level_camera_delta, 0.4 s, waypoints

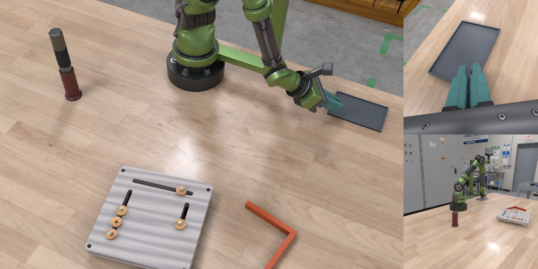R 360 910 855, 81 59 8, 10 0 -99, 8. Camera 957, 0 77 64, 100 -1 0

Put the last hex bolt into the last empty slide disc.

R369456418498511539492
